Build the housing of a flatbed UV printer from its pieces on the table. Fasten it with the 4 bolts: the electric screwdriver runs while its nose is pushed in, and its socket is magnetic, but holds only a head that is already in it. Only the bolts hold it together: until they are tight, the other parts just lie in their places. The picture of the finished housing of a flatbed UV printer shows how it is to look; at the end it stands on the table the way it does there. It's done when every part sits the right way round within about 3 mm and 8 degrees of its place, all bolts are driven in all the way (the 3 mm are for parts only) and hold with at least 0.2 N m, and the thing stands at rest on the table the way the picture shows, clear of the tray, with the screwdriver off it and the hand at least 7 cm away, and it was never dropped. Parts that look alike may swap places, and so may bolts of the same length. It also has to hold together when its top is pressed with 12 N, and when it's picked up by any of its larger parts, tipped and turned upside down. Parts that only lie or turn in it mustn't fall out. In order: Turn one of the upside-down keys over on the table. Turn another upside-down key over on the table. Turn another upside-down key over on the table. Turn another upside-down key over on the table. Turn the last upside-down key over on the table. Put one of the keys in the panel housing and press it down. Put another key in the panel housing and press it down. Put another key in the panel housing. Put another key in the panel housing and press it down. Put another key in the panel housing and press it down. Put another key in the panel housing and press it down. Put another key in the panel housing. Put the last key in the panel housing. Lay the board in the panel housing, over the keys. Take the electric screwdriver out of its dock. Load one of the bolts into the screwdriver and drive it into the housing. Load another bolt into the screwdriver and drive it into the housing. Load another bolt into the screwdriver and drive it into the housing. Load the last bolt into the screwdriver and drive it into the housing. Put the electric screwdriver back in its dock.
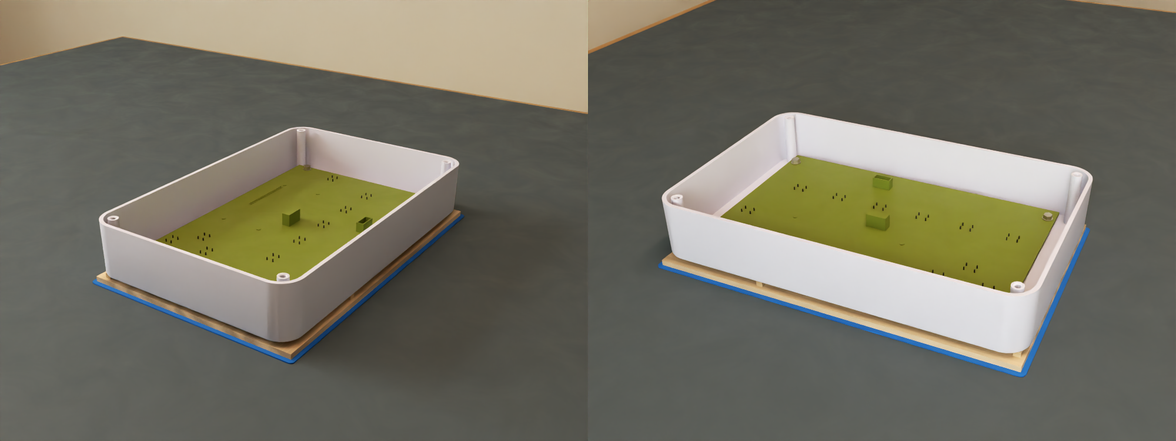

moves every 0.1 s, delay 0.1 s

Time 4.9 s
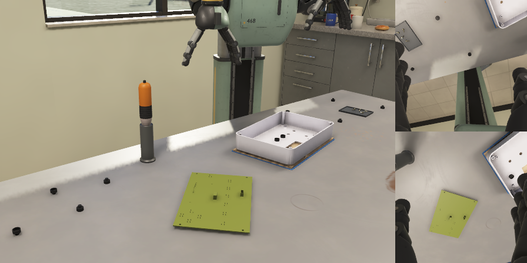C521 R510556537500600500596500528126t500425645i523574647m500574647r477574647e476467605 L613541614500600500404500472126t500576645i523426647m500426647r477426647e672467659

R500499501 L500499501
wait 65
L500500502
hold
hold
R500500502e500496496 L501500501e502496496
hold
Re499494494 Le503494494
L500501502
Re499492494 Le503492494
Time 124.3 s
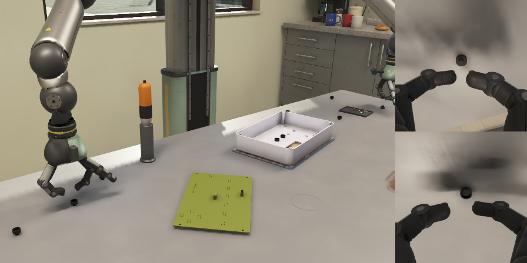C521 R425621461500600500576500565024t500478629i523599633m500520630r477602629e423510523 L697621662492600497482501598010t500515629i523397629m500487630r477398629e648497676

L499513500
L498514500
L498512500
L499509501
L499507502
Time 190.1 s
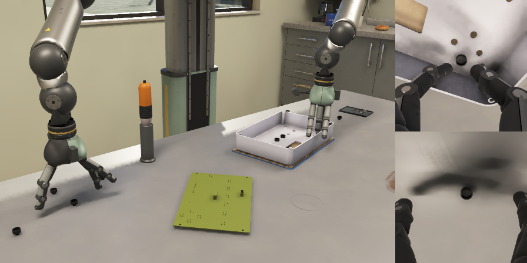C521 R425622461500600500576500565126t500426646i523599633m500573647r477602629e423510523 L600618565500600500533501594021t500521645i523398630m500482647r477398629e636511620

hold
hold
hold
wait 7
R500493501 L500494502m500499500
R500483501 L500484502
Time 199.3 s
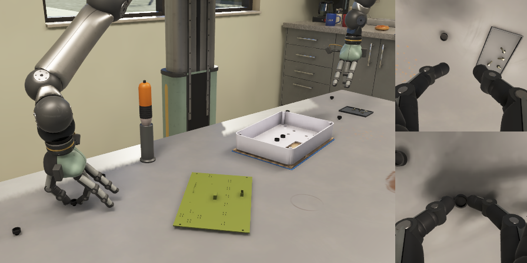C521 R427626461502598521600498501014t500483644i523596635m500514646r477591638e444517514 L644596633500600500553500585029t500524645i523398630m500478647r477398629e645481693

hold
Rt500503499
hold
Rm500496499e499512509
Re498521516
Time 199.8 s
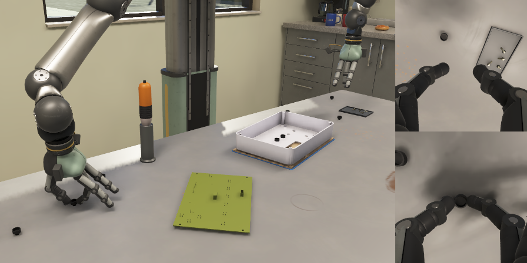C521 R427626461502598521600498502014t500483645i523596635m500514646r477591638e443519516 L644596633500600500553500585029t500524645i523398630m500478647r477398629e645481693

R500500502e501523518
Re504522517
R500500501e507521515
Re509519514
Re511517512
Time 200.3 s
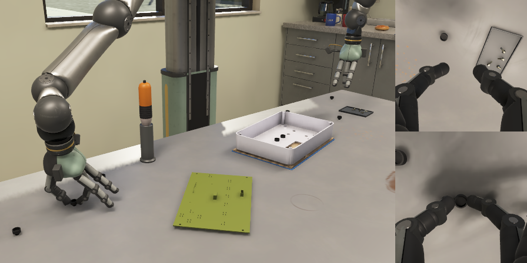C521 R427626461502598521600498501013t500483645i523596635m500514646r477591638e444528523 L644596633500600500553500585029t500524645i523398630m500478647r477398629e645481694

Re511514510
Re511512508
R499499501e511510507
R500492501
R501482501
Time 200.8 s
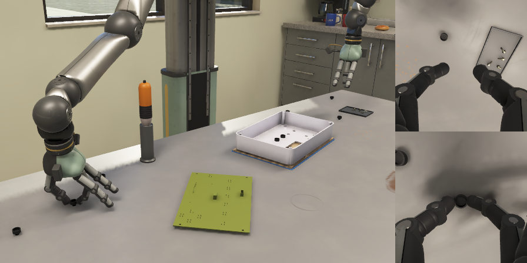C521 R426626461502598521600498501013t500483644i523596635m500514646r477591638e450536529 L644596633500600500553500585029t500524645i523398630m500478647r477398629e645481694

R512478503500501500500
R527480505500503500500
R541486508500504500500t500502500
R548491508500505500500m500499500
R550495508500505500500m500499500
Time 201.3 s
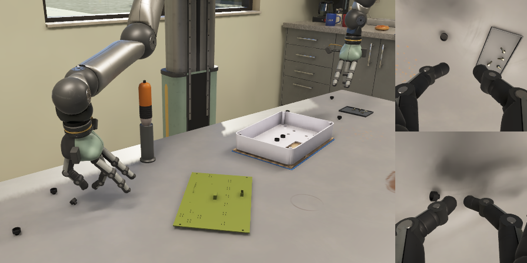C521 R440617464503598520600498497007t500486644i523596635m500511645r477591638e459544536 L644596633500600500553500585029t500524645i523398630m500478647r477398629e645481694

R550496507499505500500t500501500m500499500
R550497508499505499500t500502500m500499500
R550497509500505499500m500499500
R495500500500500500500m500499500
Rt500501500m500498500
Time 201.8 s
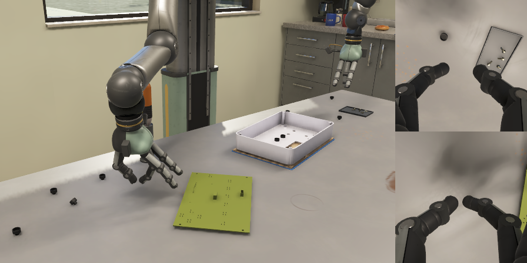C521 R462615467504598519599498489004t500488644i523596635m500509645r477591638e472550544 L645596633500600500553500585029t500524645i523398630m500478647r477398629e645481694

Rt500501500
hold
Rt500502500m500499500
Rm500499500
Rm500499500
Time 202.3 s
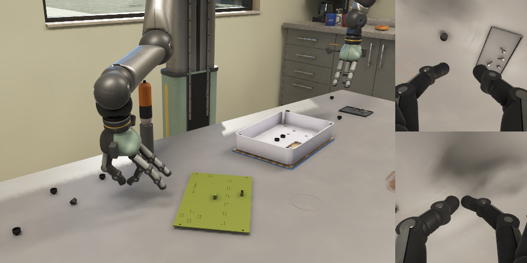C521 R458615466504598519599498490000t500489644i523596635m500507645r477591638e470549543 L644596633500600500553500585029t500524645i523398630m500478647r477398629e645481694

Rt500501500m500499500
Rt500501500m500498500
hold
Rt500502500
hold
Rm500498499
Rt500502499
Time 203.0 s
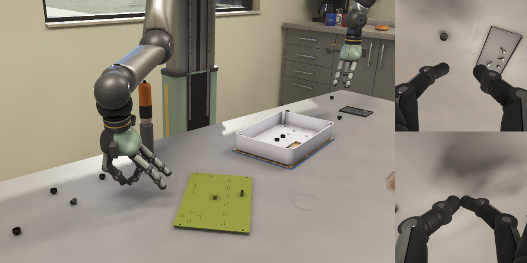C521 R458615466504598519599498490000t500491644i523596635m500506645r477591638e470549543 L644596633500600500553500585029t500524645i523398630m500478647r477398629e645481694

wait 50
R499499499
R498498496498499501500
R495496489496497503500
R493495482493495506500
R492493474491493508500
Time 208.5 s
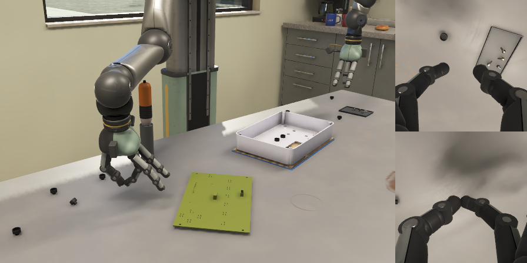C521 R456614461498599513600502494000t500491644i523596635m500506645r477591638e468549542 L644596633500600500553500585029t500524645i523398630m500478647r477398629e645481694

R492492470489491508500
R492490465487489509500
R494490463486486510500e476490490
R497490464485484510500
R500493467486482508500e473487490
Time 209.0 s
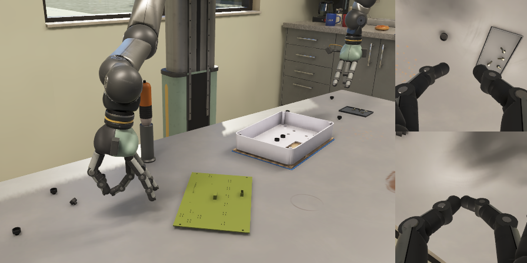C521 R453609441480597487596522515000t500491644i523596635m500506645r477591638e457544537 L644596633500600500553500585029t500524645i523398630m500478647r477398629e645481694

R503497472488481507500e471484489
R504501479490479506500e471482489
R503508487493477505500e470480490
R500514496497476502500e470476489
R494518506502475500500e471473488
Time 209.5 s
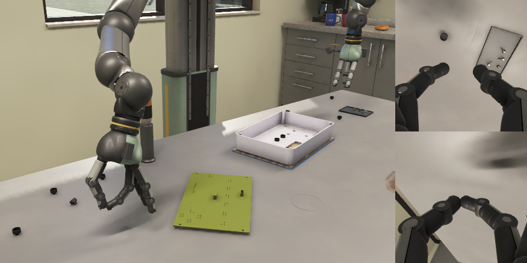C521 R455612430480591464581536547000t500491644i523596635m500506645r477591638e441534531 L644596633500600500553500585029t500524645i523398630m500478647r477398629e645481694

R485519517506478498500e472472488
R476517525510481497500e474471489
R468512530512485497500e478471490
R462505531513489497500e480471491
R461498530513492497500e483472491
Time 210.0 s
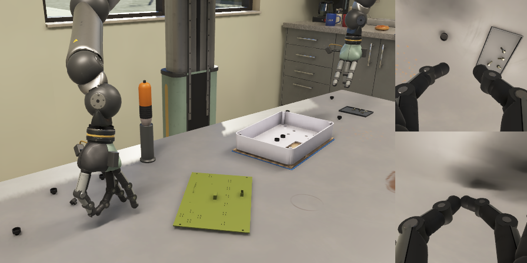C521 R441620443494597476562523575000t500491644i523596635m500506645r477591638e427518526 L644596633500600500553500585029t500524645i523398630m500478647r477398629e645481694

R461492529513495497500e486474492
R464488527512497497500e488476493
R467487524510499497500
R474487519508500498500e494484496
R480488514507500499500
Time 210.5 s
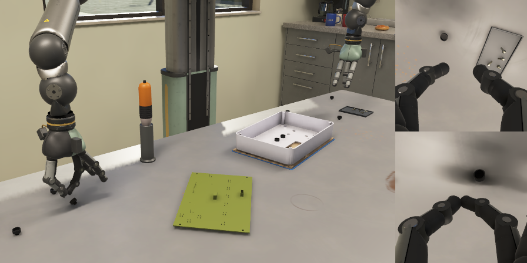C521 R424616456499600494559505581000t500491644i523596635m500506645r477591638e420507524 L644596632500600500553500585029t500524645i523398630m500478647r477398629e645481694

R487491510
R494496507502501500500
hold
R499498501
hold
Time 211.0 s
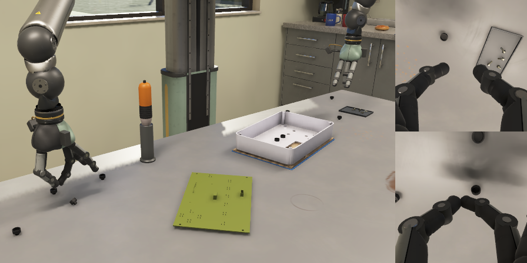C521 R419613460500600500559500581000t500491644i523596635m500506645r477591638e419503524 L644596633500600500553500585029t500524645i523398630m500478647r477398629e645481693

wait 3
R500501501t500501500r500502499
R500502501t500499500i500503497m500501500r500506496
R501504501t500495501i500504496m500506501r500510493
R500507502t500496501i500507494m500504502r500510492
R500509502t500495501i500507494m500505501
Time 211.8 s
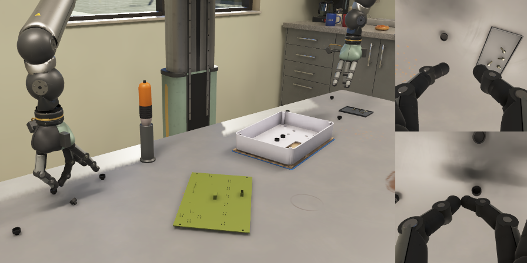C521 R420615460500600500559500581003t500489644i523596635m500509646r477598633e420505523 L644596633500600500553500585029t500524645i523398630m500478647r477398629e645481693

R500509502500499499500i500506495
R500508501t500496500m500504500r500501499
R500508501500500500500
R501506501t500497500m500503500
R500503501t500495500m500505500
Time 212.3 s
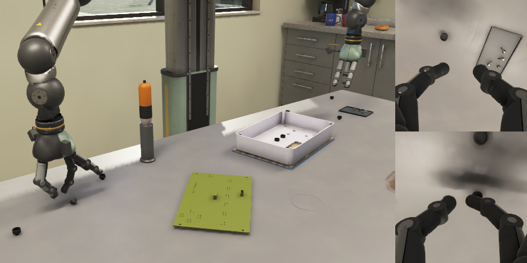C521 R420620460501600500559500581013t500484645i523602629m500514647r477603629e423509522 L644596633500600500553500585029t500524645i523398630m500478647r477398629e645481693

R500501501t500492500m500508500
hold
Rm500505500
hold
hold
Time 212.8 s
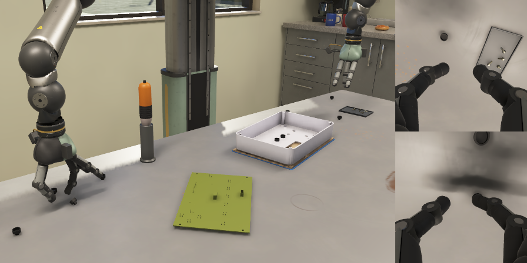C521 R420621460500600500559500581028t500477645i523602629m500522647r477603629e424509522 L644596633500600500553500585029t500524645i523398630m500478647r477398629e645481693

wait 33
R499501501
R499507501
R501510501
R505505499
R507500497
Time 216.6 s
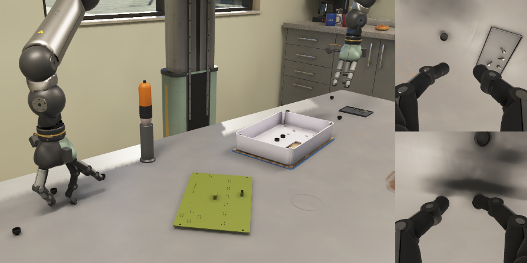C521 R420624460501600500559500581030t500476645i523602629m500523647r477603629e426511522 L644596633500600500553500585029t500524645i523398630m500478647r477398629e645481693

R508498498
R507498498
R506497498
R505495499
R504491501
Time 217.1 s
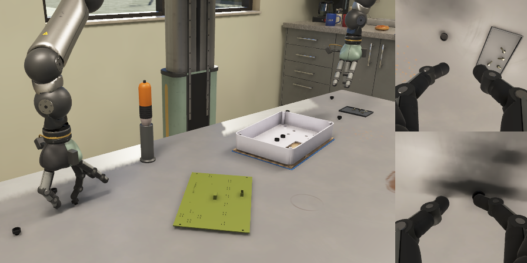C521 R424623458500600500559500581030t500476645i523602629m500523647r477603629e428512520 L644596633500600500553500585029t500524645i523398630m500478647r477398629e645481693

R504488504
R505486507
R505487508
R503492505
hold
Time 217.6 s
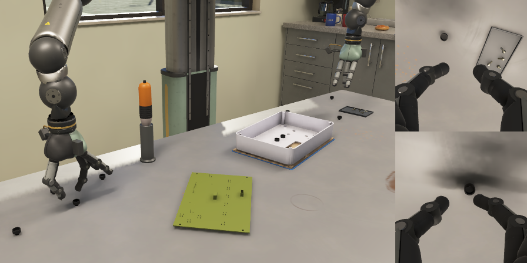C521 R426617460500600500559500581030t500476645i523602629m500523647r477603629e421507523 L644595633500600500553500585029t500524645i523398630m500478647r477398629e645481693

hold
hold
hold
hold
hold
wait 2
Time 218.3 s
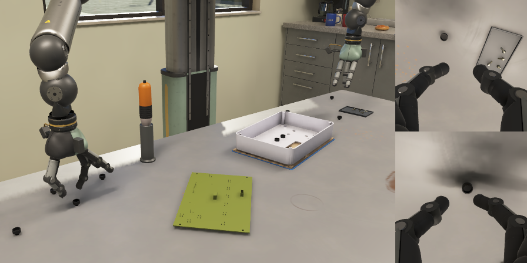C521 R427617460500600500559500581030t500476645i523602629m500523647r477603629e422507523 L644596633500600500553500585029t500524645i523398630m500478647r477398629e645481693

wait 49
R500502502500502500500
R501506503501505500500
R503510504501508499500
R503512505500509499500t500501500m500499500
R502512505500507499500t500503499m500496499r500499501
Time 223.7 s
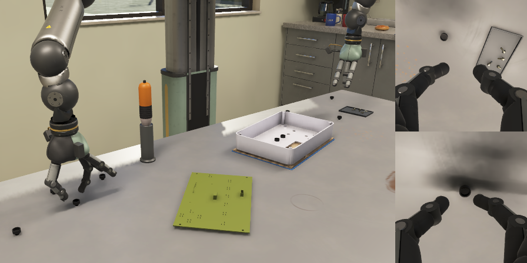C521 R427621461501600501566498575030t500476645i523602629m500523647r477603629e423509523 L644596633500600500553500585029t500524645i523398630m500478647r477398629e645481693

R501510504500504500500t500504499i500497502m500495499r500495504
R501508502i500496504m500495499r500494505
R500507501t500503499i500496504r500494505
R500503501t500499501i500499501m500502501r500500501
R500501501t500499501i500503497m500502501r500505496
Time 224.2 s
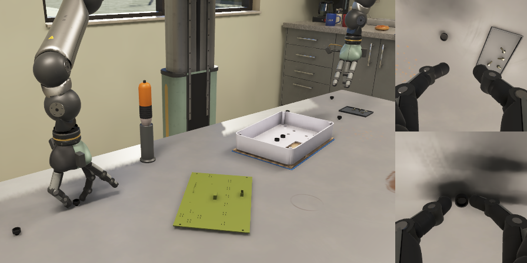C521 R428626462501600501569498572021t500479644i523598633m500518646r477597634e427513523 L644596632500600500553500585029t500524645i523398630m500478647r477398629e645481693

hold
Rm500499500
Rt500504500m500496500r500502498
Rt500505500m500495500
Rt500505500m500495500
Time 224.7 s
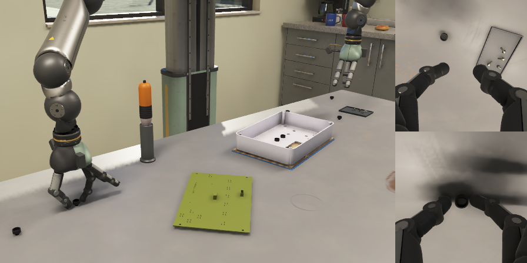C521 R428626462501600501569498572019t500480645i523598633m500517647r477601630e427513523 L644596633500600500553500585029t500524645i523398630m500478647r477398629e645481693

Rt500505500m500495500
Rt500505500m500495500
Rt500502499m500496498
Rt500503498i500501499m500495497r500499500
Ri500499500r500498502
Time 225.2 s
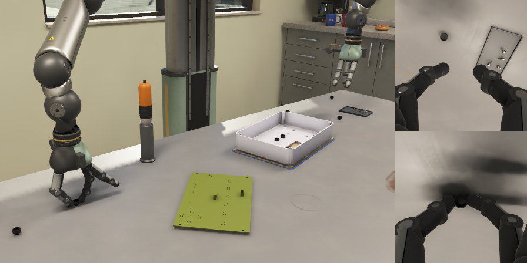C521 R428626462501600501569498572014t500483645i523598633m500514647r477600631e427513523 L644596633500600500553500585029t500524645i523398630m500478647r477398629e645481693

Ri500499501r500498502
Rm500496499r500499501
Ri500501499
Rr500499501
Rm500495498
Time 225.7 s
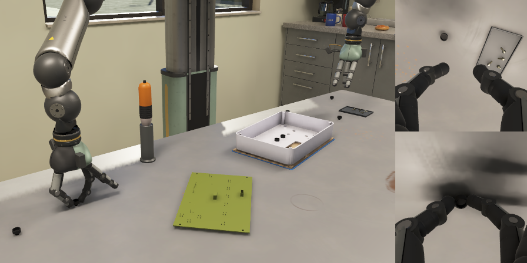C521 R428626462501600501569498572013t500484644i523596635m500515646r477597634e427513523 L644596633500600500553500585029t500524645i523398630m500478647r477398629e645481693

Ri500498501
Ri500497502
Ri500496502
R500496501i500497502
R500487502
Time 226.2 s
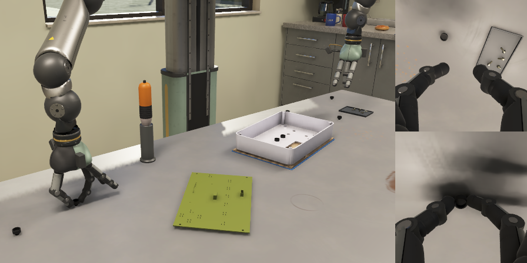C521 R428626462501600501569498572013t500483644i523592637m500514646r477596635e426513523 L644596633500600500553500585029t500524645i523398630m500478647r477398629e645481693

R503479503
R516477509500503500500
R530481517500507500500
R540488521500509500500
R545493524501509500500
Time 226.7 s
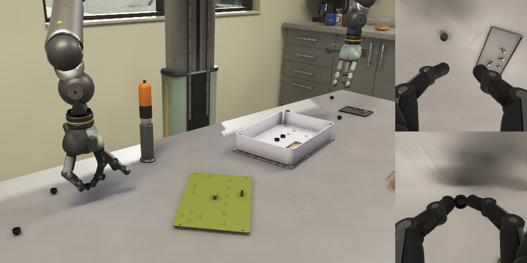C521 R437617467501600501574499567013t500483644i523591638m500514646r477596635e419507526 L644595633500600500553500585029t500524645i523398630m500478647r477398629e645481693

R547495525501509500500
R547495524500510499500
R546496525500510499500
R544496525500509500500
R545496524500509500500
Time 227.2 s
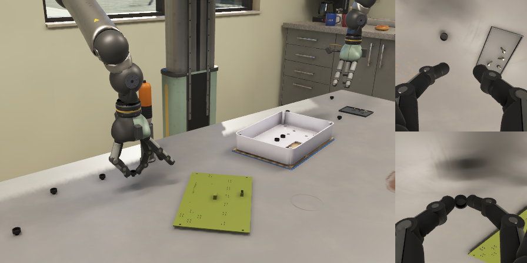C521 R465614481501600501586499551013t500483644i523591638m500514646r477596635e419512529 L644596633500600500553500585029t500524645i523398630m500478647r477398629e645481693

R546495524500510500500
R546495524501510500500e517512492
R546496525501509500500e519505485
R544496525500509500500e520502484
R545496527500510500500e523503484
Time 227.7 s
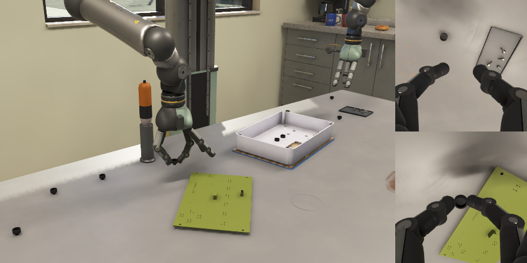C521 R488613493501600501593499537013t500483644i523591638m500514646r477596635e426517526 L644596633500600500553500585029t500524645i523398630m500478647r477398629e645481694

R543495527500510500500e526504484
R543495529501510500500e529505484
R541495530501509500500e531504485
R541495532500509500500e534503485
R540496533500510500500e536503485
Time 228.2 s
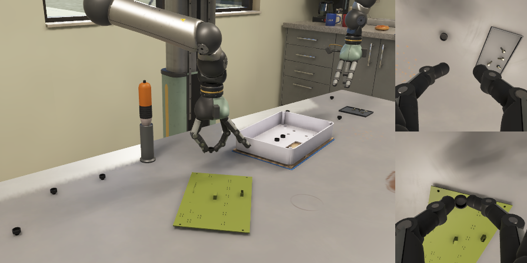C521 R514610510501600501599499517013t500483644i523591638m500514646r477596635e444519516 L644596633500600500553500585029t500524645i523398630m500478647r477398629e645481693

R539496534500510500500e539502485
R537495535501510500500e542500486
R537495536501510500500e545498487
R536495537500510500500e549496490
R535495538500510500500e552494492
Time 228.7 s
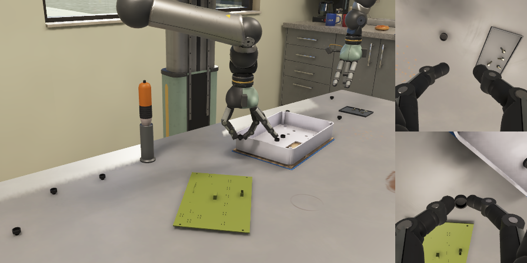C521 R534608527501600501600499500013t500483644i523591638m500514646r477596635e462520510 L644596633500600500553500585029t500524645i523398630m500478647r477398629e645481694

R535495539500510500500e555492495
R534495539500509500500e557490498
R533495539500509500500e558487502
R532496538500510500500e558486506
R534495539501510500500e560483511
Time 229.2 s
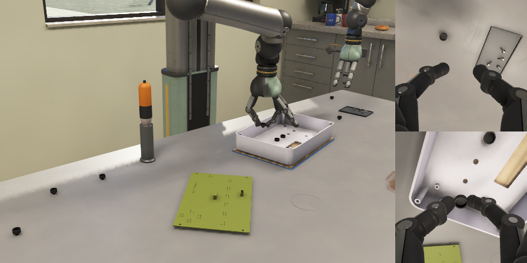C521 R555606550500600500598500480013t500483644i523591638m500514646r477596635e499513509 L645596633500600500553500585029t500524645i523398630m500478647r477398629e645481694

R534495539501510500500e560481516
R534496539500510499500e558482522
R532497537500509500500
R530496535500508500500
R525498532500508499500e533498528
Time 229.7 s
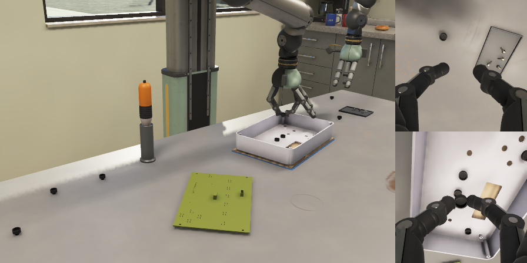C521 R574604570500600500593500463013t500483644i523591638m500514646r477596635e527508521 L645596633500600500553500585029t500524645i523398630m500478647r477398629e645481694

R515505520500505499500e524493519
R506511507
hold
R498502500
hold
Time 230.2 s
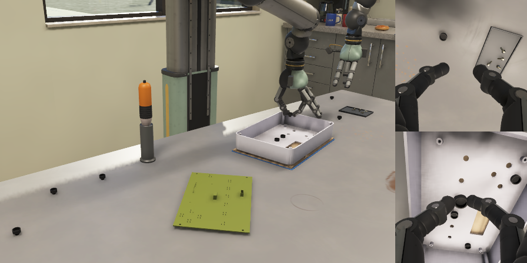C521 R578608576500600500591500459013t500483644i523591638m500514646r477596635e532507526 L644596633500600500553500585029t500524645i523398630m500478647r477398629e645481694

hold
hold
hold
R499499500
R499501500
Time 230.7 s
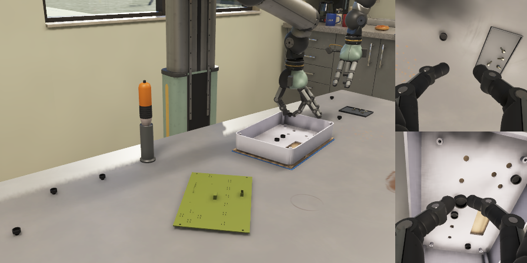C521 R578608576500600500591500459013t500483644i523591638m500514646r477596635e532507526 L645596633500600500553500585029t500524645i523398630m500478647r477398629e645481694

R499508500
R499515500
R499520500m500496499
R499521499
R499517500e502506507
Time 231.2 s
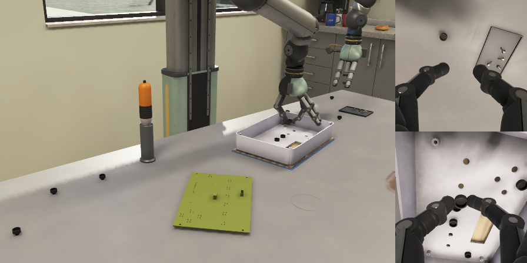C521 R579616576500600500591500459013t500484644i523591638m500514646r477596635e532512529 L645596633500600500553500585029t500524645i523398630m500478647r477398629e645481694

R499511500t500502500
R499506500
hold
Rt500503499
hold
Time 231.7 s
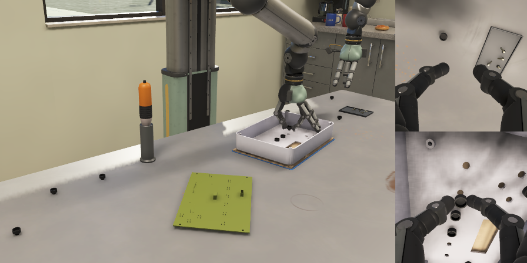C521 R579620575500600500591500459013t500483645i523591638m500514646r477596635e532513530 L645596633500600500553500585029t500524645i523398630m500478647r477398629e645481694

hold
Rm500495499
hold
hold
hold
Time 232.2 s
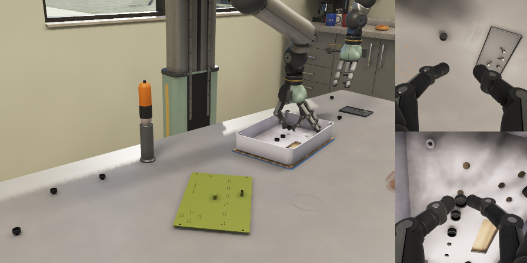C521 R579620575500600500591500459013t500483645i523591638m500514647r477596635e532513530 L644596633500600500553500585029t500524645i523398630m500478647r477398629e645481694

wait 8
R498500500m500495498
R498504500500501500500
R498507500
R499507500
R499505499t500502500m500497499
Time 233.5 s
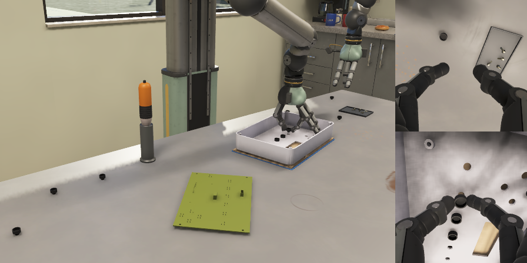C521 R579622575500600500591500458013t500483645i523591638m500514647r477596635e532514531 L644596633500600500553500585029t500524645i523398630m500478647r477398629e645481694

Rt500501500m500499500
Rt500499500m500501500
hold
Rt500499500m500501500
Rt500499500m500501500
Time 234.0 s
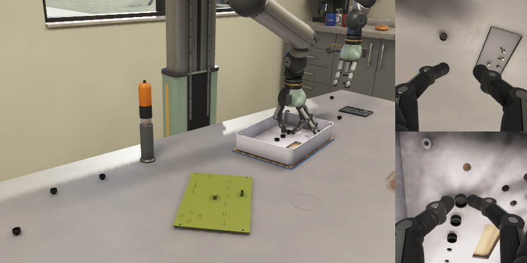C521 R579623575500600500591500458015t500482645i523591638m500515647r477596635e532514531 L644596633500600500553500585029t500524645i523398630m500478647r477398629e645481694

Rt500497500m500502500
hold
Rt500499500i500504497m500503500r500502498
Ri500507495r500504497
Ri500509493r500504496
